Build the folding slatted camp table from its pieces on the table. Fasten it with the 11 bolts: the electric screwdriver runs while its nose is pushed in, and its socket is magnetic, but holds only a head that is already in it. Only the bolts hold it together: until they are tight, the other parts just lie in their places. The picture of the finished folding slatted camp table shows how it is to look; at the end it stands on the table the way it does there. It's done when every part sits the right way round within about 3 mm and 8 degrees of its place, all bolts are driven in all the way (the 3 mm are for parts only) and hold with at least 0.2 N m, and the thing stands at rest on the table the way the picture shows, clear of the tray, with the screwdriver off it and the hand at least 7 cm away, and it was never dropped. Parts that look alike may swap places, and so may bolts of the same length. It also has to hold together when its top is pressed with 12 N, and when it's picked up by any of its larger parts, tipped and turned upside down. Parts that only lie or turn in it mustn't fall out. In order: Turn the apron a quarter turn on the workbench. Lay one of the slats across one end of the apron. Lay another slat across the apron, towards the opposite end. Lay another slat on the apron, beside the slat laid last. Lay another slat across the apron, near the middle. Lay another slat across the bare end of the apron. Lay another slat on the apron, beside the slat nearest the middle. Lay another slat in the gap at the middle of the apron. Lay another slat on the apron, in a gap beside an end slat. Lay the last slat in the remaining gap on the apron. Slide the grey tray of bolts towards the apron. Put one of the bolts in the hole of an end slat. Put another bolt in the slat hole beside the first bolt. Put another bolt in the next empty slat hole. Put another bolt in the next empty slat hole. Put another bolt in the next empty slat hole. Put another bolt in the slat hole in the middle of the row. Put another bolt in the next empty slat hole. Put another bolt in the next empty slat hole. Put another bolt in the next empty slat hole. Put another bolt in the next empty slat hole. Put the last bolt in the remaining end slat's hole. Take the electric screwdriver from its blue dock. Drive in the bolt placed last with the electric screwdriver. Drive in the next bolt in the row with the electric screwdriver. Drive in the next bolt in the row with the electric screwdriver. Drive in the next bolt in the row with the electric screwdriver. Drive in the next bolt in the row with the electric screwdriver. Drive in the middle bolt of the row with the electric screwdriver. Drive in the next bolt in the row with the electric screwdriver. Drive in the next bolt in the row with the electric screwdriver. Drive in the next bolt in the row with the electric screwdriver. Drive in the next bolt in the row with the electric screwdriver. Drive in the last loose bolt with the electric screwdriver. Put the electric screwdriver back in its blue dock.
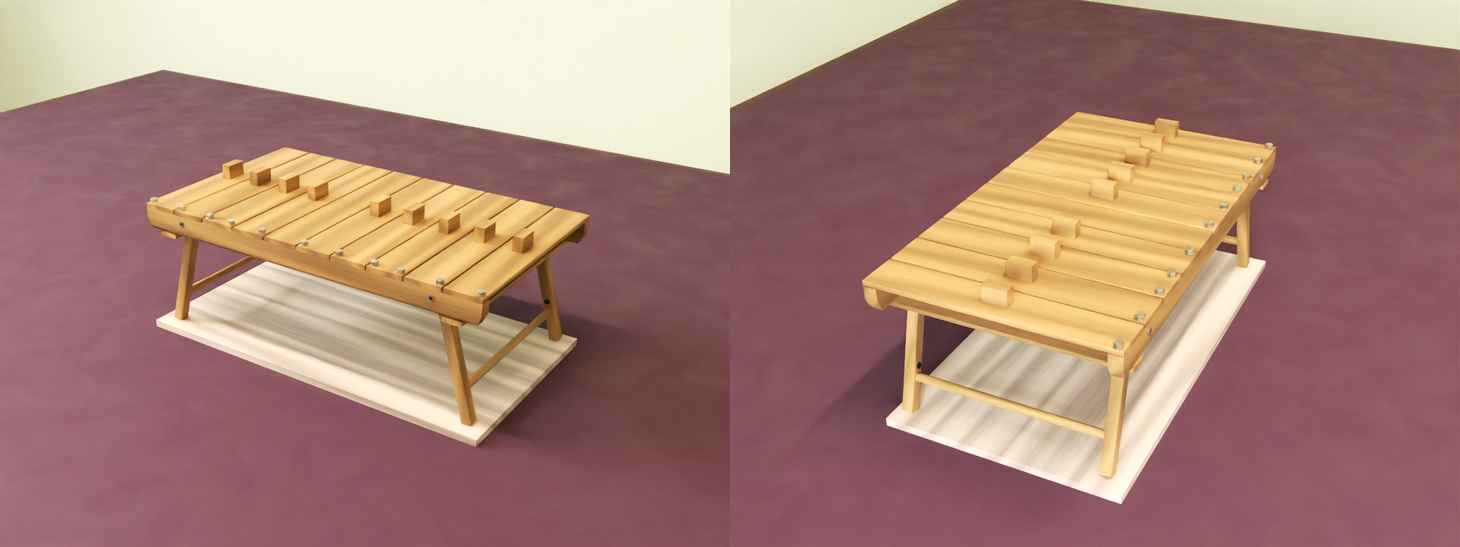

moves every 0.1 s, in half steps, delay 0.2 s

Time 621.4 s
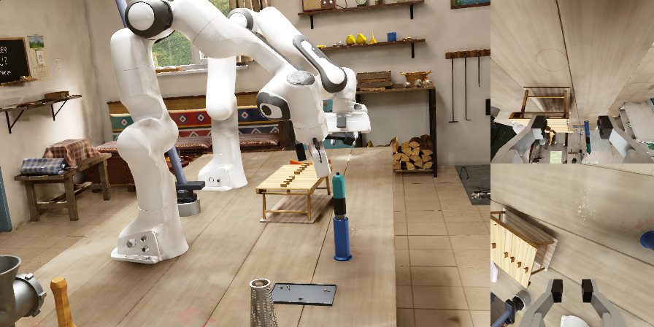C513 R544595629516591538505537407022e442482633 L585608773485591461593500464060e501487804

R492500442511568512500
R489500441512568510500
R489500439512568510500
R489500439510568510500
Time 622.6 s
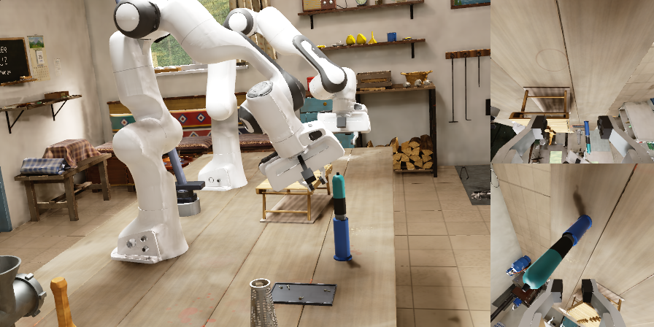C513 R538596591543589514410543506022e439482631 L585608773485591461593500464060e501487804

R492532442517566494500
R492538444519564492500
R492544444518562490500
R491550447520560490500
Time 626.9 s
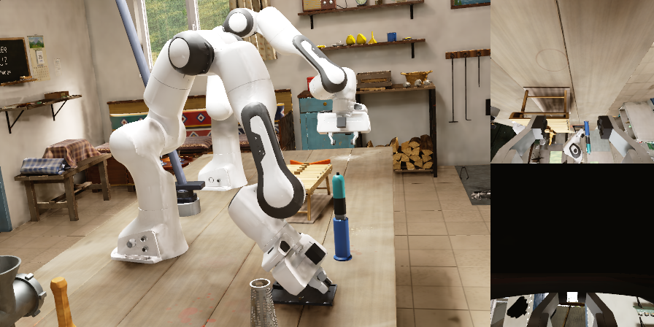C513 R534643544565570472540500591011e478508600 L585608773485591461593500464060e501487804

R500502500500500500489
hold
hold
hold
hold
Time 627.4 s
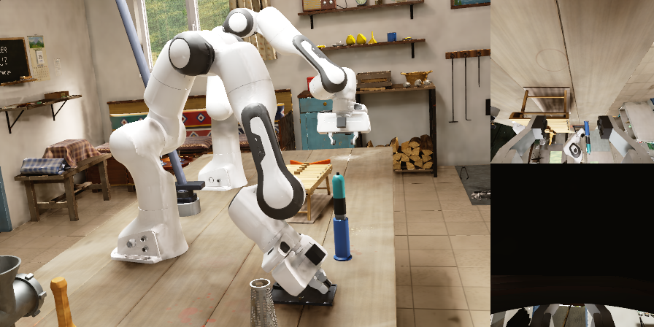C513 R534644544565570471541500591007e478509600 L585608773485591461593500464060e501487804

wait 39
R500496502
R500484502
R501466506497494503500
R503448514491486508500
R505434525486474513500
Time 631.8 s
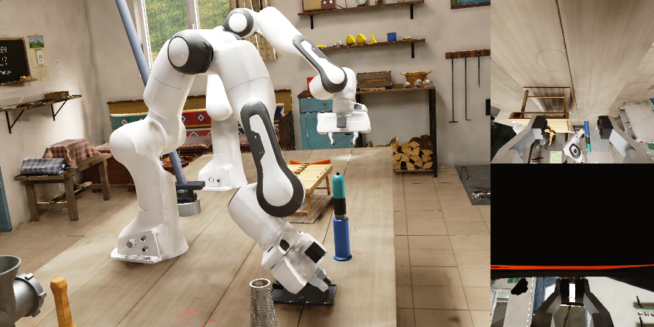C513 R534642544565570471540500592006e477508600 L585608773485591461593500464060e501487804

R506428538482462520500
R507428543478454523500
R508430547476452522500
R508430547476452522500
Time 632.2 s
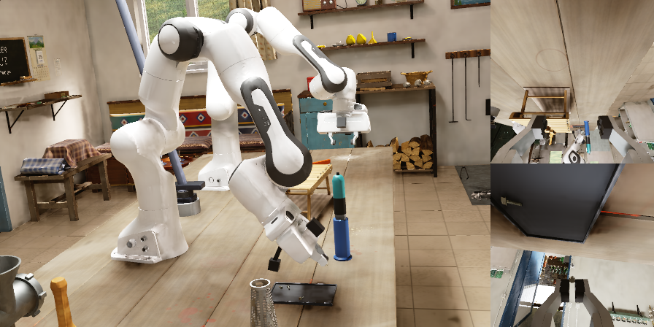C513 R535628550563574478518514597006e471499607 L585608773485591461593500464060e502487804

R509428549478450519500
R509426549479448517500
R506428548479448517500
R508430547479448515500
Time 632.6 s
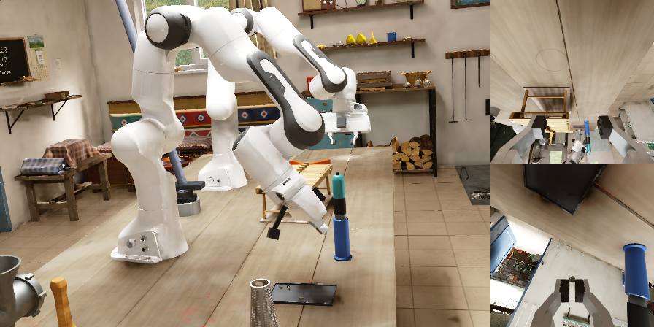C513 R536613560558580487479530593006e462491616 L585608773485591461593500464060e502487804

R509432549478444513500
R507436552480442510500
R507442552479440509500
R507450554481438506500
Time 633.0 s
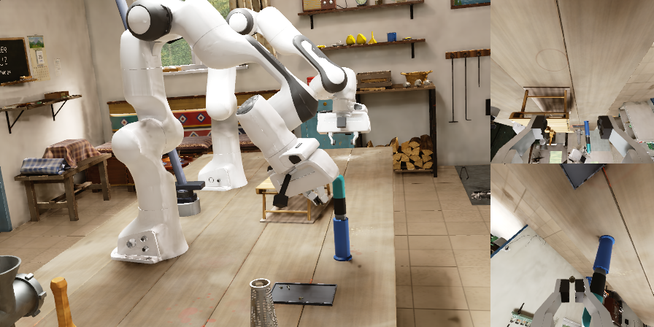C513 R538599571553585497442539572006e449485625 L585608773485591461593500464060e502487804

R507456554483436506500
R507462554484436503500
R507470554484434503500
R508478556486432501500
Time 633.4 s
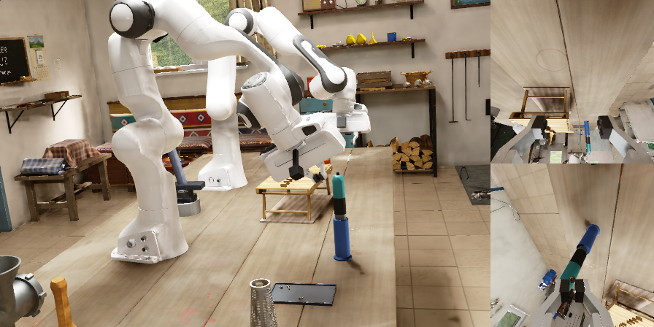C513 R539588582547588507416543532006e437482631 L585608773485591461593500464060e502487804

R508484556487432499500
R508490556489432496500
R508496556489432494500
R508500556490432492500
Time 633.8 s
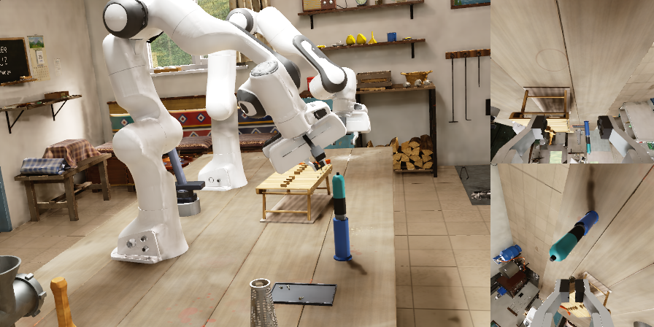C513 R540584592541589518411544489006e432481633 L585608773485591461593500464060e502487804

R508500556490432490500
R508500556490434490500
R508498556488434490500
R506500556488432490500
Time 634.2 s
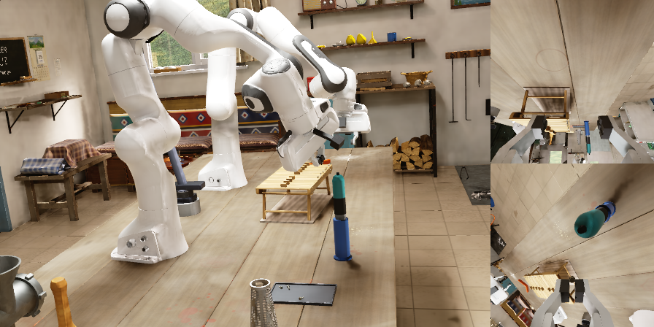C513 R542584604534589530431545443006e432481633 L585608773485591461593500464060e501487804

R506500556487432488500
R508500556489434488500
R508498556490432490500
R507500554490432490500
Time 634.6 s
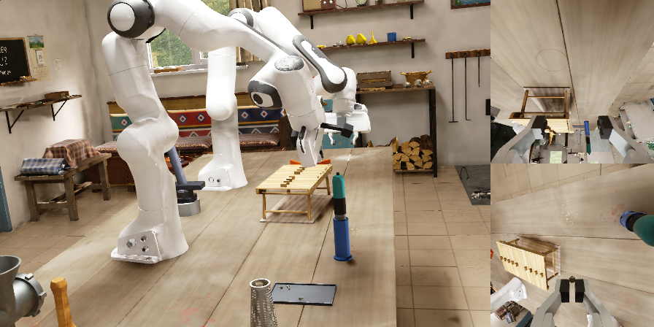C513 R543584617524590536477542412006e433481633 L585608773485591461593500464060e501487804

R507500554490432490500
R507502554490434490500
R505502554490434492500
R505502554492432493500
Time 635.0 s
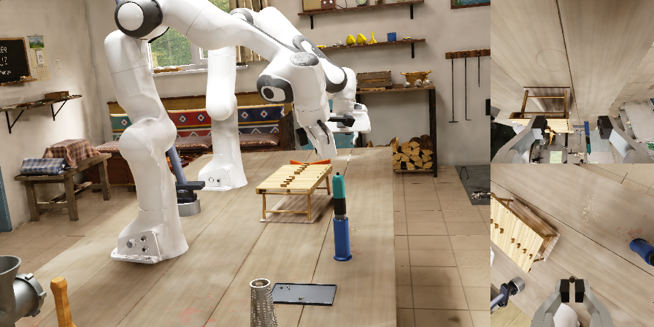C513 R545584629511592538527534410006e436482633 L585608773485591461593500464060e501487804

R505506554493432495500
R507508554497432495500
R507512554499432494500
R505514554501432494500
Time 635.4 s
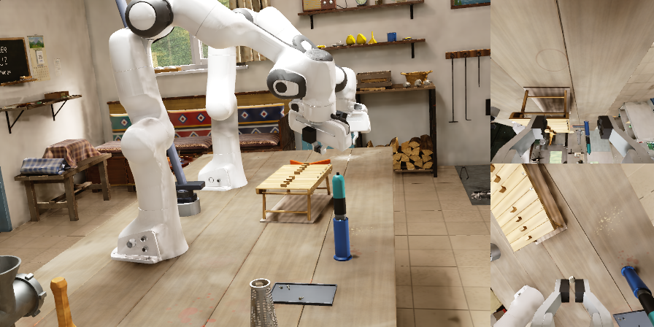C513 R546585640497594535569527433006e441482634 L585608773485591461593500464060e501487804

R505518554503432495500
R507522554507432496500
R507526554510432498500
R507528554510434498500
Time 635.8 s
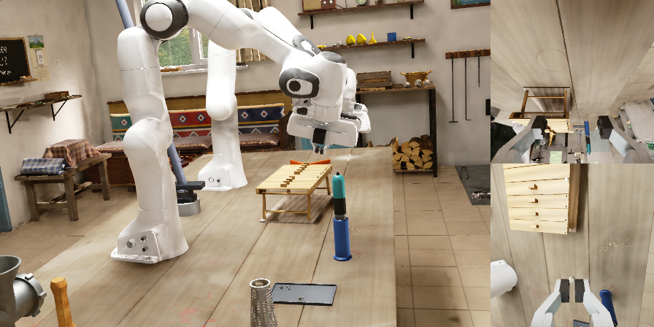C513 R548588651484594531594524476006e448484635 L585608773485591461593500464060e501487804

R505530554512434497500
R505534552516436499500
R507540550518436498500
R507540552518438500500
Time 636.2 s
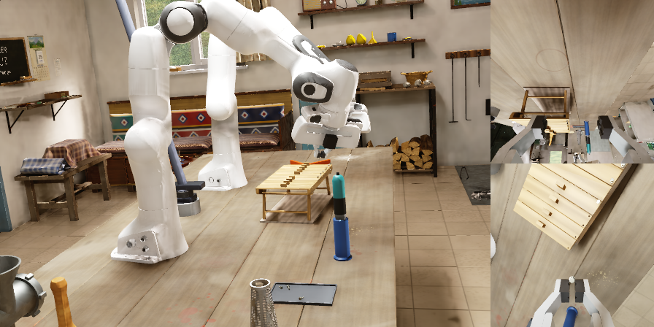C513 R549593662472592528595523521006e459487637 L585608773485591461593500464060e501487804

R507540554520438500500
R507540552523438501500
R505540550527440502500
R504538546525446503500
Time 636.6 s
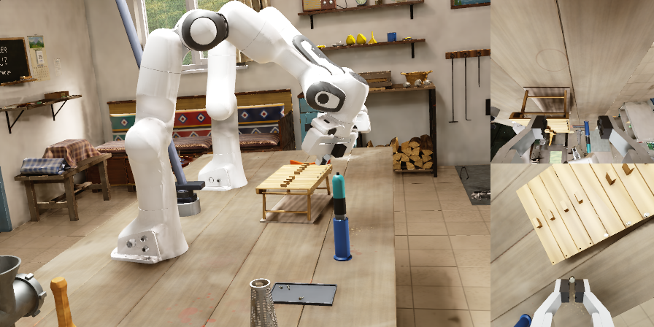C513 R550602674458588524570515569006e470493639 L585608773485591461593500464060e501487804

R496538540521458502500
R490536531515472501500
R486532519
R488520509502498500500
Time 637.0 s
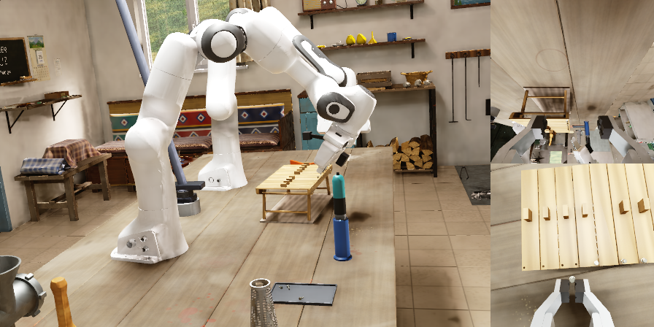C513 R550610683448583521540502592006e481501640 L585608773485591461593500464060e501487804

R493510504
hold
R500500500500498500500
hold
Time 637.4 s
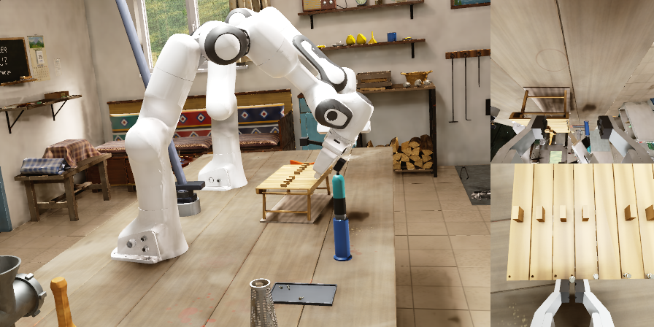C513 R548614685448583521538500593006e482502641 L585608773485591461593500464060e501487804

hold
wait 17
R500502500500502498500
R502504498501504496500
R500504498
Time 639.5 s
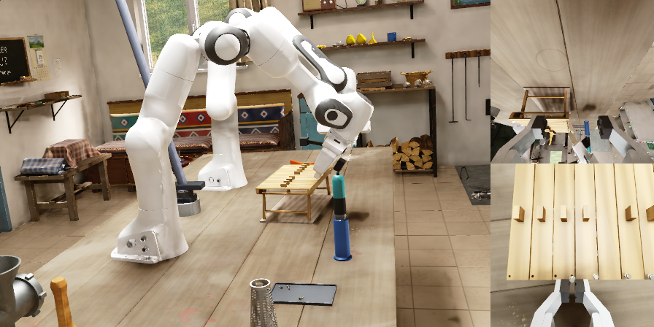C513 R548614685447583520537500593006e483502641 L585608773485591461593500464060e501487804

R500506500
R498506502
R500506500
R500506500
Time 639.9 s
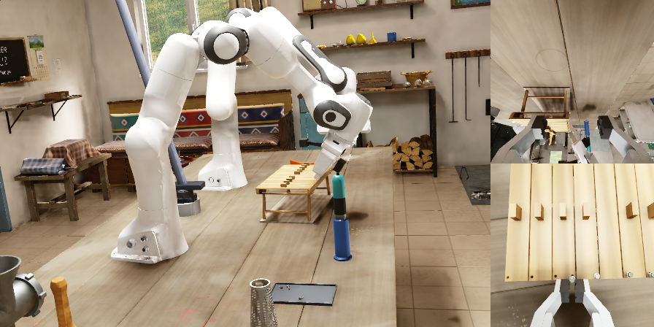C513 R548615684450584522538499592006e482502640 L585608773485591461593500464060e501487804

R500508500
R500506500
R500506500
hold
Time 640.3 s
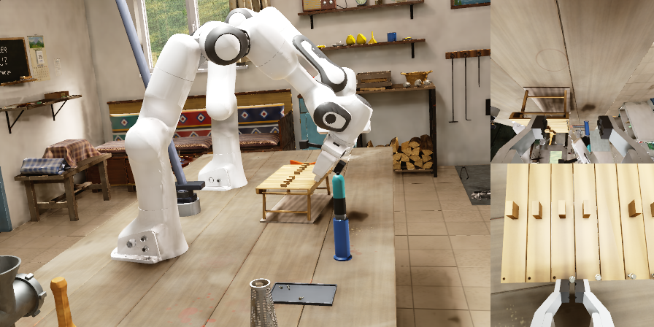C513 R548616685449583522538499592006e483503640 L585608773485591461593500464060e501487804

hold
R500500500500500498500
hold
hold
